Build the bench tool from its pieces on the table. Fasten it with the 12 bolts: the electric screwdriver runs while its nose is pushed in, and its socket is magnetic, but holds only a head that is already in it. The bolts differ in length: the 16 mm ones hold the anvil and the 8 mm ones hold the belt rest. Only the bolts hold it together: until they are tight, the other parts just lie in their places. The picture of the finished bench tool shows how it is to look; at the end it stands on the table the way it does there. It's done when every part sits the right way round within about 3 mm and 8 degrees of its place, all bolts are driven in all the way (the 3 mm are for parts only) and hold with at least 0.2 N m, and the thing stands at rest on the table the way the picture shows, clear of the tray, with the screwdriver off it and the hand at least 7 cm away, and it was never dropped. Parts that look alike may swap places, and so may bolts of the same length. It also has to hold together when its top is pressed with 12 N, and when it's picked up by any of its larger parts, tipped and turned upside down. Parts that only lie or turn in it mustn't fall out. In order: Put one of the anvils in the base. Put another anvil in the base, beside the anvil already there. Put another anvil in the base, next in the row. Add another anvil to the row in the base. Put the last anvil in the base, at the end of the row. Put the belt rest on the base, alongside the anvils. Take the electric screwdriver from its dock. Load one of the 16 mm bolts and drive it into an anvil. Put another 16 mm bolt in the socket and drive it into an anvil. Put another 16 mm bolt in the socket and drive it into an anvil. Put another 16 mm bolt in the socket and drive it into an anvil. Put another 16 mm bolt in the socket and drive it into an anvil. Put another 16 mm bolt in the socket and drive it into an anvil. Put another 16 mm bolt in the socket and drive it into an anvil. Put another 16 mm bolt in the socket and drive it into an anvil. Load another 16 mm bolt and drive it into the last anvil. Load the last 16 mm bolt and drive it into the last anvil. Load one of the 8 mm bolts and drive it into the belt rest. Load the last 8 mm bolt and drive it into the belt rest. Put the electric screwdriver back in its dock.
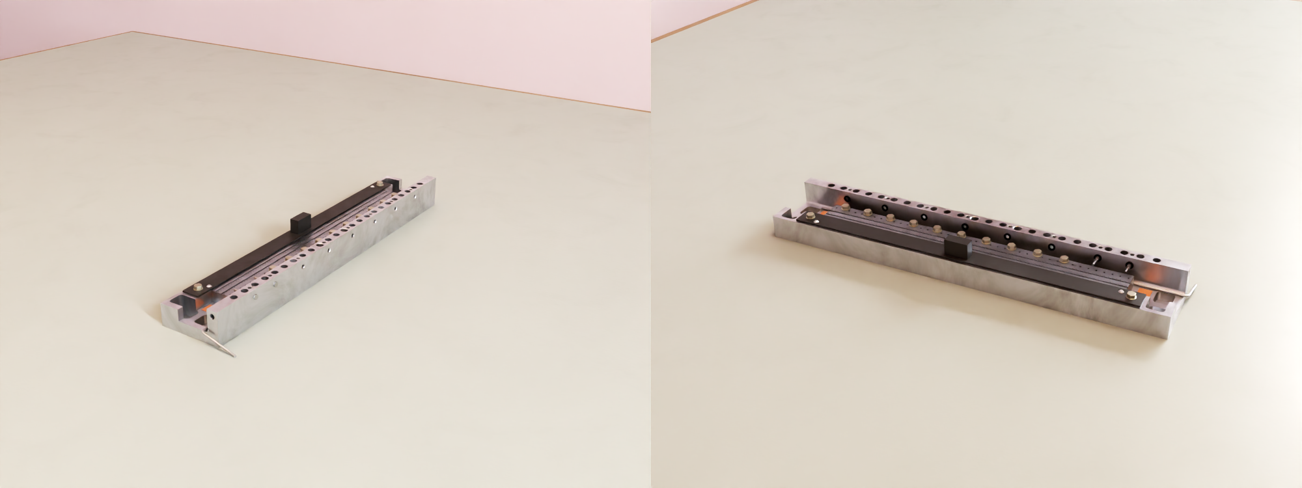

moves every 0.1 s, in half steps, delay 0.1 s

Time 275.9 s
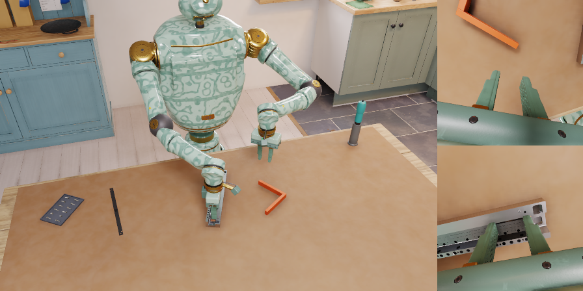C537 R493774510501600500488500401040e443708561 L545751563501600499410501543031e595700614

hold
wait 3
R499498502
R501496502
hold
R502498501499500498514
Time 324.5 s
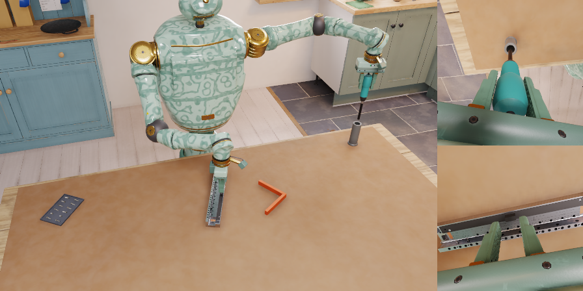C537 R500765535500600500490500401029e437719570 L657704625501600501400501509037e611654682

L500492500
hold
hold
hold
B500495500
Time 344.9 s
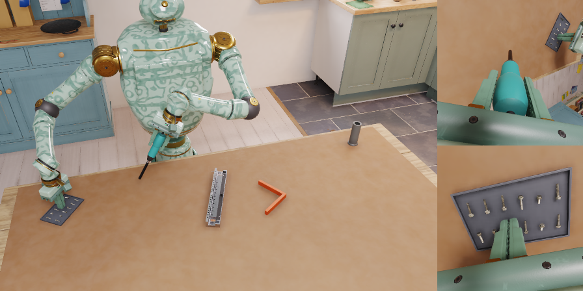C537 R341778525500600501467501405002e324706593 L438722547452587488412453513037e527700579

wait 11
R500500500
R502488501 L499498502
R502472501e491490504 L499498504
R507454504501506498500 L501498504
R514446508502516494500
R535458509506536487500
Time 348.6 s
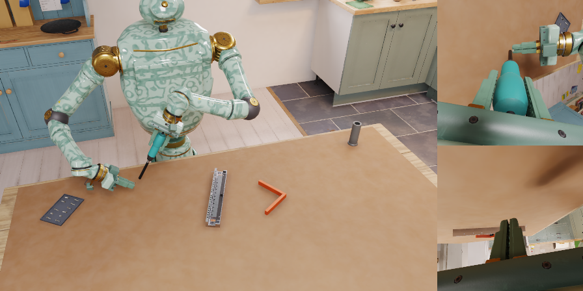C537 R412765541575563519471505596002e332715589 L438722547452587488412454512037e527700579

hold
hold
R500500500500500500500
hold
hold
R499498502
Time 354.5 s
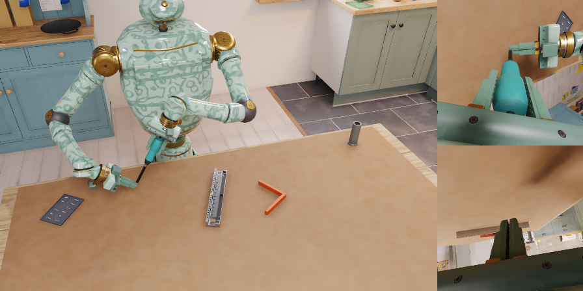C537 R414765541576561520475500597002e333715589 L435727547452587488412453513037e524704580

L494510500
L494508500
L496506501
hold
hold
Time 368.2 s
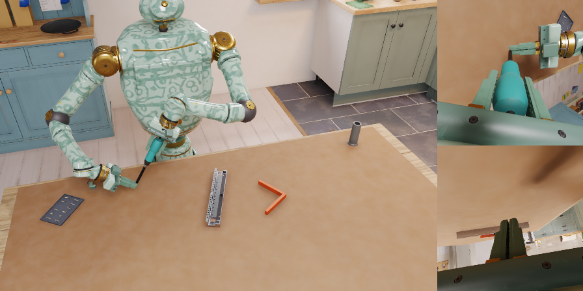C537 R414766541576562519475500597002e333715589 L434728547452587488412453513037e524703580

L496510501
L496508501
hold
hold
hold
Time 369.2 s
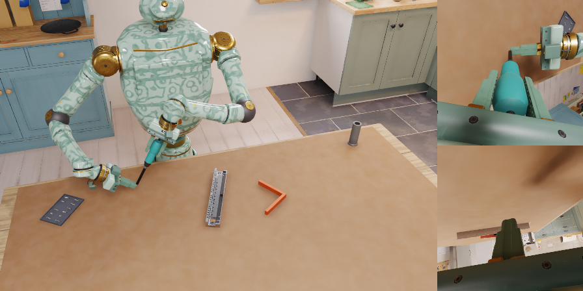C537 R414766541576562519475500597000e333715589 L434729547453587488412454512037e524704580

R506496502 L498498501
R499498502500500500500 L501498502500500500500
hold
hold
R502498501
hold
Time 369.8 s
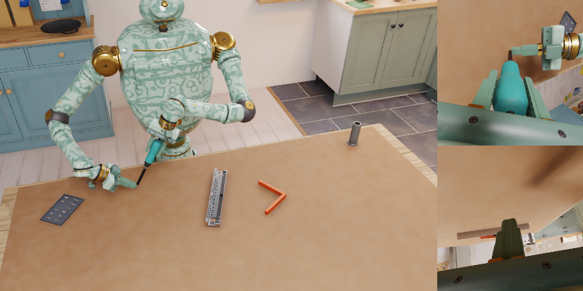C537 R413766541576562519475500597000e332715589 L434729547454588488411455512037e524703580

hold
L500494500
L502488501
L506482500499500502500
L510478501
L512476501
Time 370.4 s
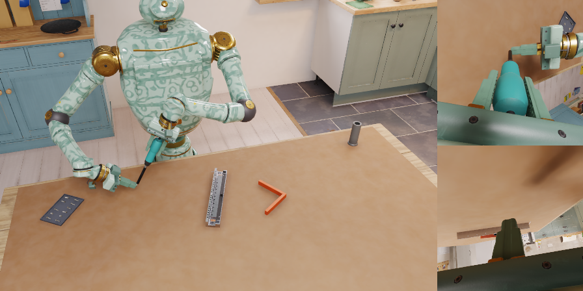C537 R414766541576562519475500597000e333715589 L435727547454588488412455512037e524702579

L512478501
L510482501
L506486502
L504490501
hold
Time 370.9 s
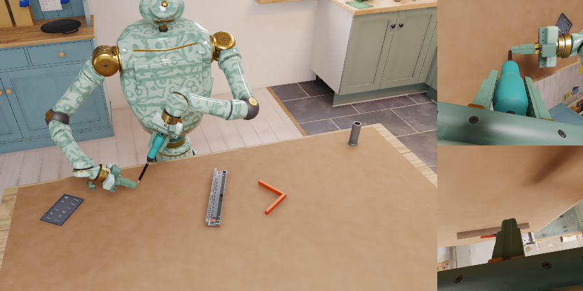C537 R414766541576562519475500597000e333715589 L437723547453587488412455512037e527699579

hold
hold
hold
L499498502
hold
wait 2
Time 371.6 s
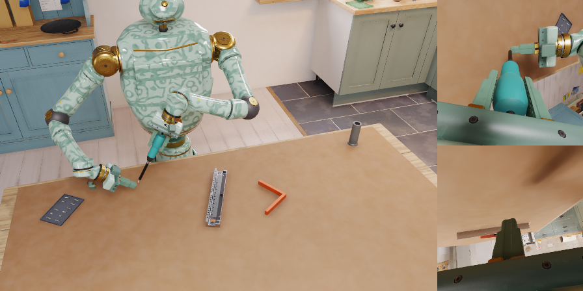C537 R413766541576562519475500597000e333715589 L437722547453588488412455512037e527699578

hold
hold
hold
hold
hold
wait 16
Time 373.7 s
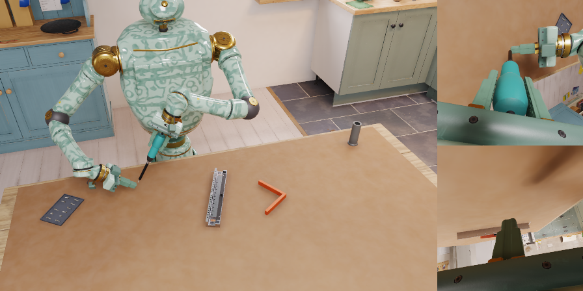C537 R413766541576562519475500597000e333715589 L437722547453588488412455512037e527699578

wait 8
R499500502500500500514
R499500502500500500511
hold
hold
hold
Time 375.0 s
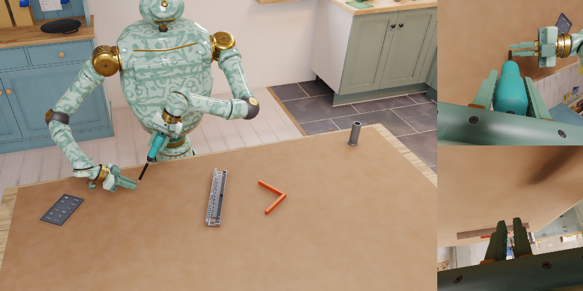C537 R413766541576562519475500597011e333715589 L437722547453588488412455512037e527699578

hold
R502498501
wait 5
R496500501496498501500 L502496501
R486500498485488502500 L508488502
R472500497472476505500 L520482503501500498500
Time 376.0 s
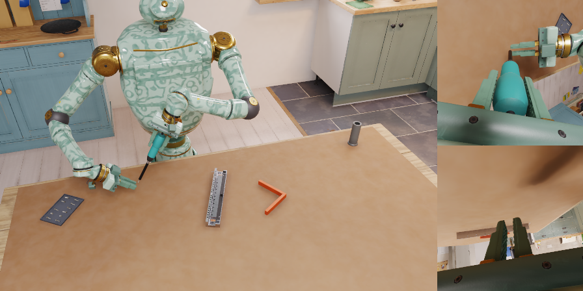C537 R413766541575563519473503596011e332715589 L438722547453588488412455512037e527699578

R458500495456464509500 L554488506503500488500
R447500496447454511500 L589494509506500479500e554464506
R445498496447448513500 L606496514507500475500
R444498493449446513505 L609498517507500475500
R446498492451444514500e484484506 L607500516507500473500
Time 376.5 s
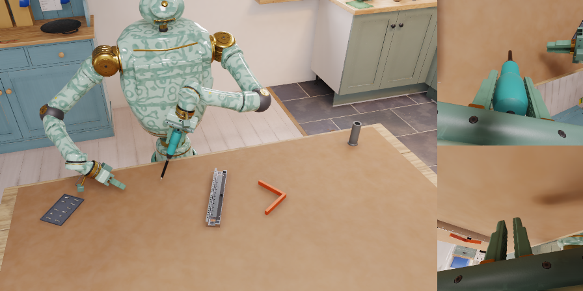C537 R400766540562577516438536570011e328710590 L457720549467594491406468510037e538691580

R444498491453440514497 L607502516507502473500
R442498493457438515500 L606500514507502473500e551462526
R440496490460438516500 L607498512507500473500
R442498491462436517500 L607500512507500475500
R444500493466434518500e488486505 L594506511508500477500
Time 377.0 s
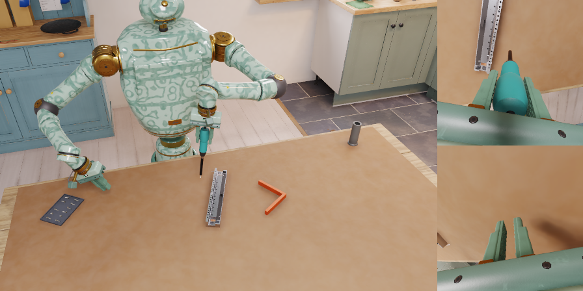C537 R385765537543590511410542507013e324705591 L486721553491600498401491510037e553680586

R444498493468434518500 L559518505506500485500
R442498493473432518500 L522526502
R439500494476430521505 L504526501
R439500494478430521500e490484506 L498518501
R443498495482430522497 L498508501
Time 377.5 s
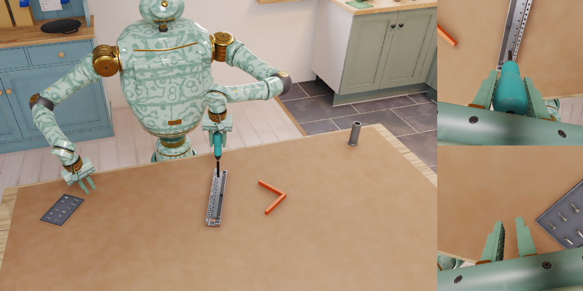C537 R369765535521598505422520441018e320699592 L497727554500600501400500510037e558680591

R444498493484432523500 L499500502
R448510494489436520500
R457522497493448519500
R475526500497470512500e507518506
R494524500
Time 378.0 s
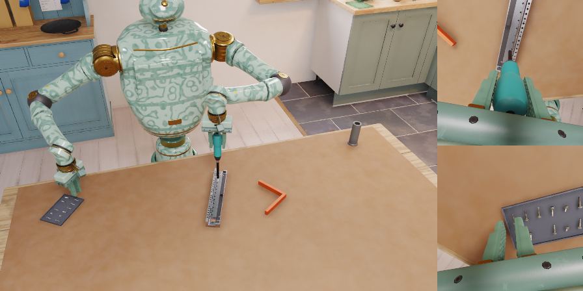C537 R356768534501600501464501407015e318697594 L496728554500600501400500510037e558680591

R499514502
L500496500499500498500
hold
L499498502500500500500
hold
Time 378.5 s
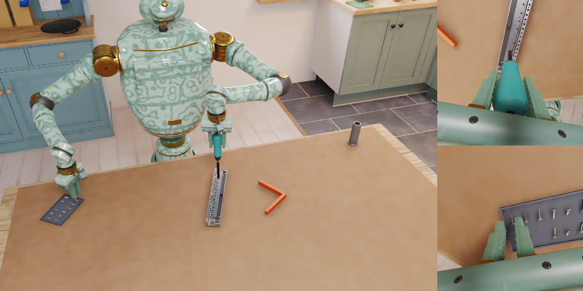C537 R355771534500600501466501406015e320699594 L496727554501600500400501510037e558680591

hold
hold
hold
hold
hold
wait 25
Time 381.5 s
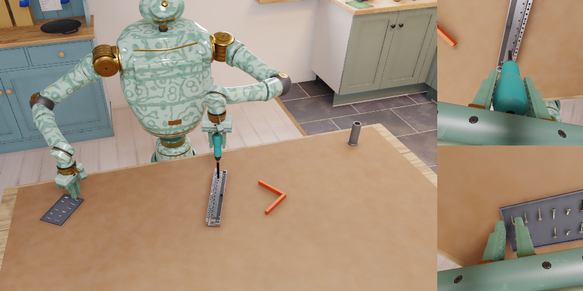C537 R355771534500600501466501406015e320699594 L496728554500600500400500510037e558680591

hold
hold
hold
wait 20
L498498499
L496498499
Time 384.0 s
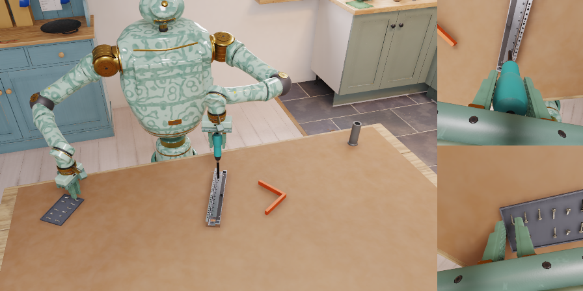C537 R355771534500600501466501406015e320699594 L496728554500600500400500510037e558680591

L494500498e493510496
L492502498
L494504498
L498504499
L500504500
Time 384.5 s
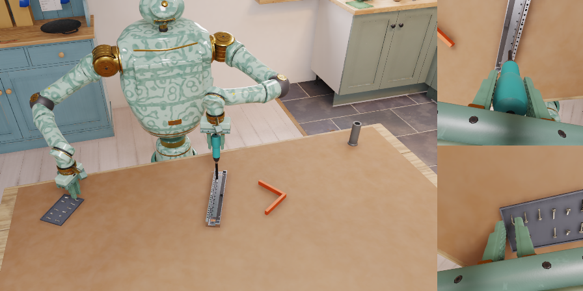C537 R355771534500600501466501406015e320699594 L495729553500600500400500509037e557682590

L499502502
L499502502
L499502502
L501502502
L501504502
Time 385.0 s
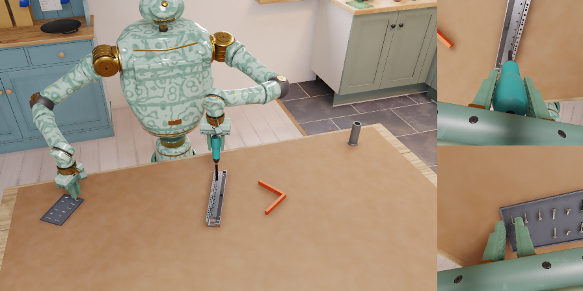C537 R355771534500600501466501406015e320699594 L495730553500600500400500510037e557683590

L500498500
L500496500
hold
hold
hold
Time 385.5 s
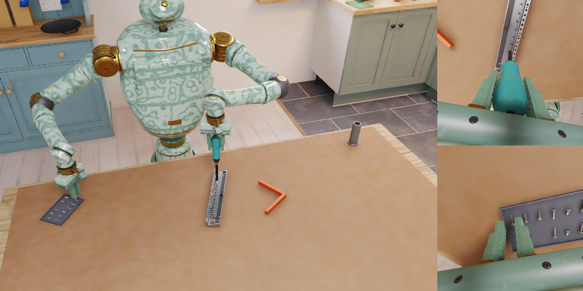C537 R355771534500600501466501406015e320700594 L495730553501600500400500510037e557683590

hold
hold
L501496502
L501494502
L500496500
L501500498
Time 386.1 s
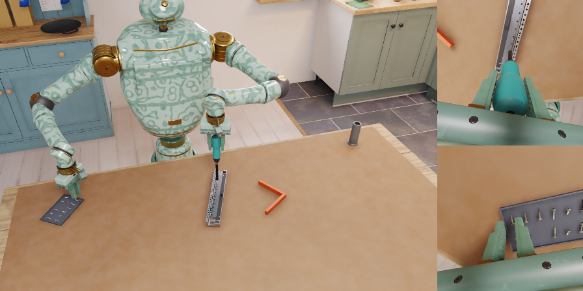C537 R355771534500600501466501406015e320699594 L495730553500600500400500510037e557683590

L500502500
hold
L499502502
L498506501
L500498500
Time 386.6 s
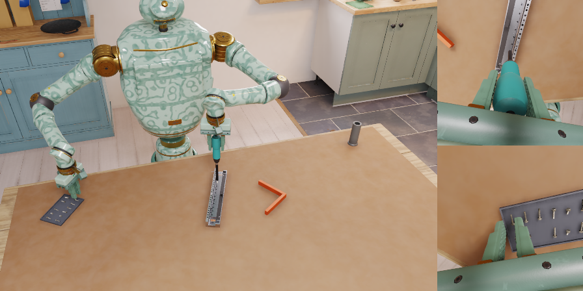C537 R355771534500600501466501406015e320699594 L495730553501600500400501510037e557683590

hold
hold
L499498502
hold
hold
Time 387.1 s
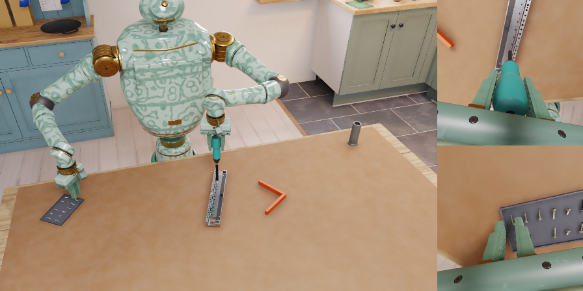C537 R355771534500600501466501406015e320700594 L495730553501600500400500510037e557683590

hold
hold
hold
hold
hold
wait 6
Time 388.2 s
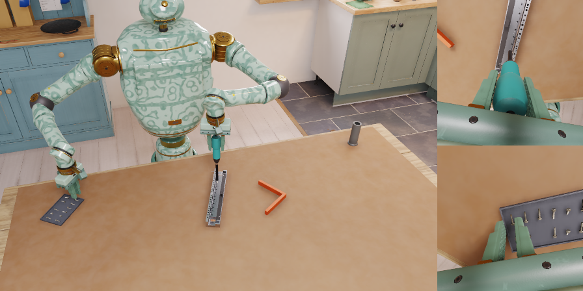C537 R355771534500600501466501406015e320699594 L495730553501600500400501510037e557683590

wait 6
L499496502
L499492502
hold
L502498501
L502502501
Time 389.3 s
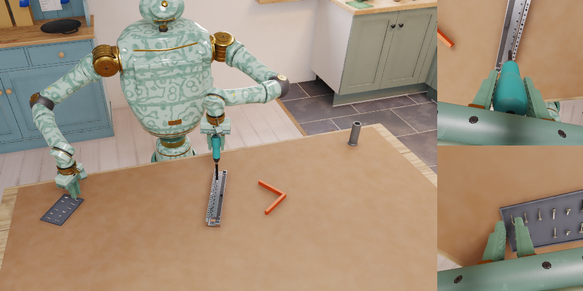C537 R355771534500600501466501406015e320699594 L495729553500600500400500510037e557682590

L499502502
L499504502
L499504502
L499496502
hold
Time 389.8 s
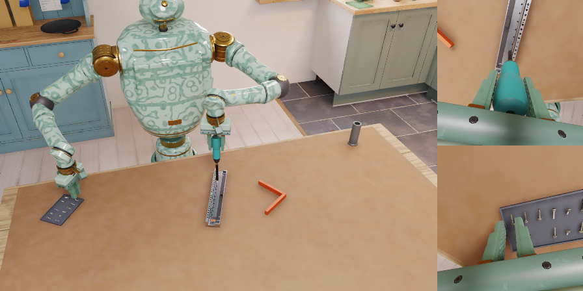C537 R355771534500600501466501406015e320699594 L495730553501600500400501510037e557683590

L500498500
hold
hold
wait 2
L499494502
L499492502
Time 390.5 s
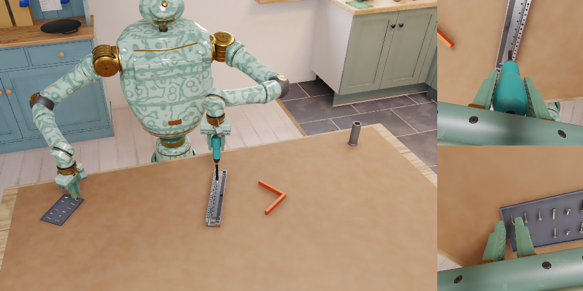C537 R355771534500600501466501406015e320699594 L495730553500600500400500510037e557683590

L500496500
hold
L500502500
hold
L499502502
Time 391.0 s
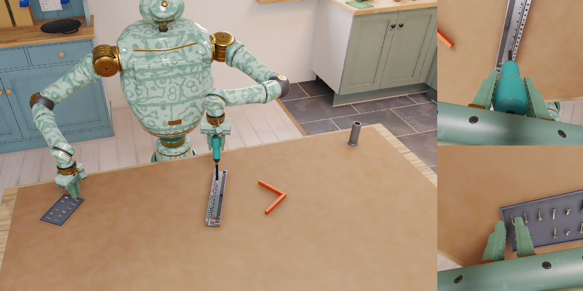C537 R355771534500600501466501406015e320699594 L495730553500600500400500510037e557683590

L499504502
L502506501
L502504501
hold
hold
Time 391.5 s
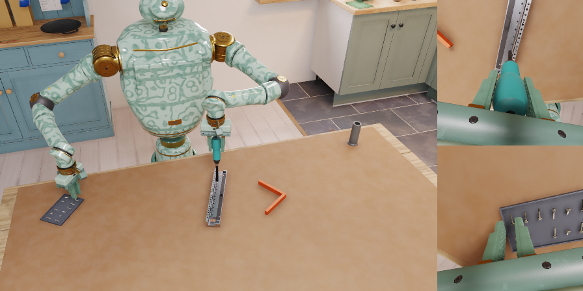C537 R355771534500600501466501406015e320699594 L495731553500600500400500510037e557684591

L500498500
hold
hold
R500500500502500499494 L500500500
R499506502507500498500 L500504500
R502512501512502495500 L500510500
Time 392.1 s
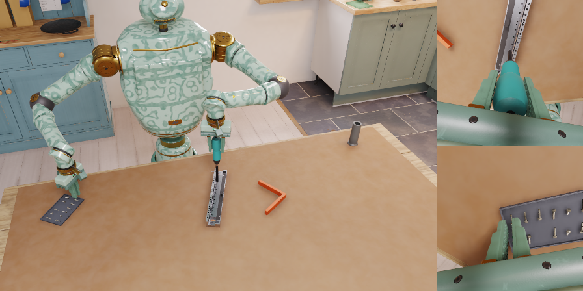C537 R355771534501600502466502406009e320700594 L495732553500600501400500510037e557684591

R502518499518502494500 L501512502
R503518497519502492500 L501512502
R502514499514502493500 L502510501
R502512501509500496500
R500510500
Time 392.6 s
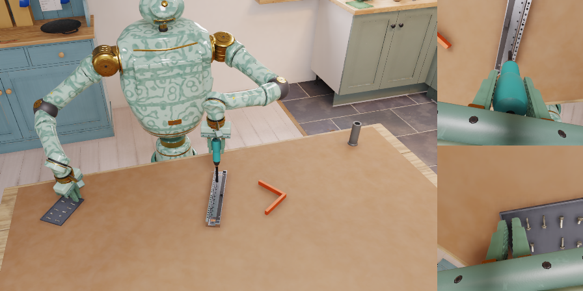C537 R356776533507598516465517408009e324704590 L495733553500600501400500510037e557685591

R501508498
R499504498 L499508502
R499502498498500501500
R499502496493500504500
R501502496486500505500 L502508501
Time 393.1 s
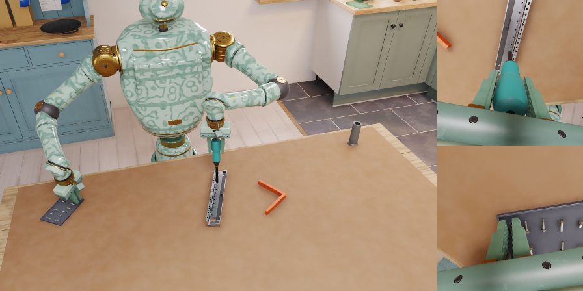C537 R355777533506599516465517408008e325705589 L495734553500600500400500510037e557685591

R501502498482500506500 L500510500
R501502498481500508500
R498502499484500506500 L500510500
R500500500489500503500
hold
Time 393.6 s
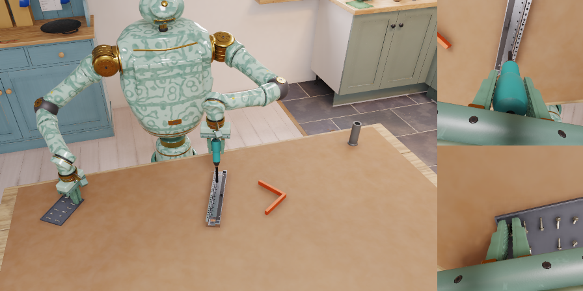C537 R355778533501600501465501406009e323704594 L495734553501600501400500510037e556685591

hold
R500498500500500500503
R500498500500500500503 L501510502
R500500500502500501496
L499510502
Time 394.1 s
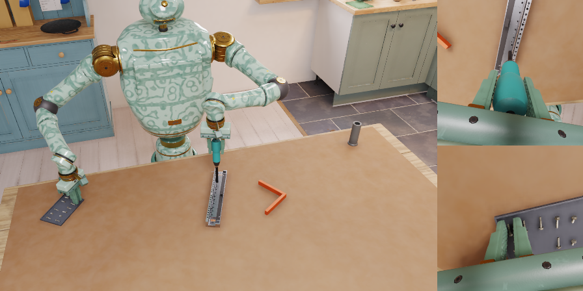C537 R355778532500600500465500406009e322704595 L495734553500600500400500510037e556685591

R500500500500500500500
R500498500500500500497
hold
hold
hold
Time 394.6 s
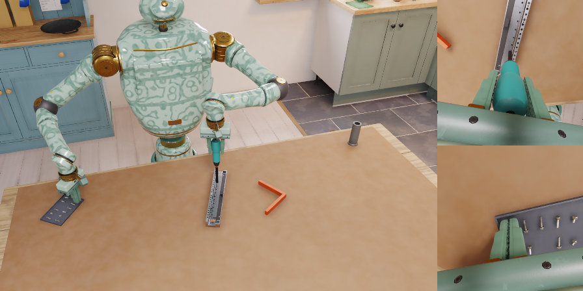C537 R355778533500600500465500406002e322704594 L495734553501600500400501510037e556686591

L500510500
R500500500500500500504
hold
hold
hold
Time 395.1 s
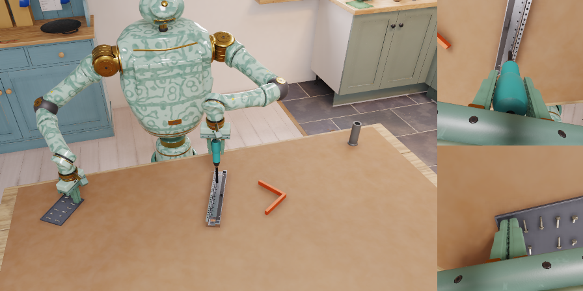C537 R355778533500600500465500406002e322704594 L495734553501600501400501510037e556686591

L502510501
hold
hold
hold
L499510502
